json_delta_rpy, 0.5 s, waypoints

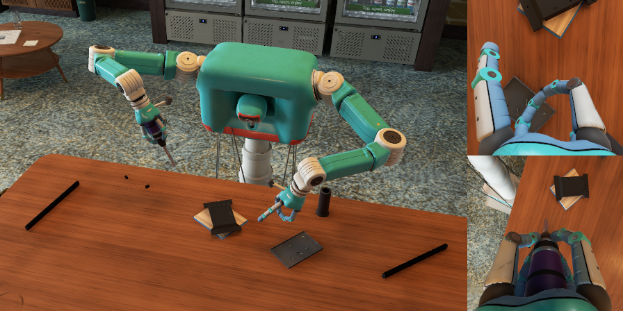R 378 -256 251, -1 41 -91, 93 -34 -16, 27, tips 0 -19 123, 20 0 122, 0 22 122, -20 0 122. L 468 192 91, -1 -40 -92, -65 -69 30, 0, tips 0 6 111, 85 0 117, 0 -6 111, -84 0 118. Base. Camera 1620 368 1156, -78 -23 -58, -28 96 1

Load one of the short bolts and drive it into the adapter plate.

{"right": {"position": {"x": 19.1, "y": 100.1, "z": -8.8}, "rotation": {"roll": 15.9, "pitch": 7.9, "yaw": -9.5}, "grip": 0.10, "thumb": {"thumb_x": 0.0, "thumb_y": 24.0, "thumb_z": -15.0}, "index": {"index_x": -37.0, "index_y": 8.0, "index_z": -29.0}, "middle": {"middle_x": -1.0, "middle_y": -42.0, "middle_z": -35.0}, "ring": {"ring_x": 40.0, "ring_y": 7.0, "ring_z": -35.0}}, "left": {"position": {"x": -18.1, "y": -8.1, "z": 8.5}, "rotation": {"roll": -5.4, "pitch": -10.2, "yaw": -17.6}, "thumb": {"thumb_x": 0.0, "thumb_y": -2.6, "thumb_z": -1.4}, "index": {"index_x": -0.3, "index_y": 0.0, "index_z": 0.2}, "middle": {"middle_x": 0.0, "middle_y": 3.9, "middle_z": -2.8}, "ring": {"ring_x": -0.6, "ring_y": 0.0, "ring_z": -0.8}}, "base": {"forward": -0.5, "left": 0.1, "turn_left": -0.1}}
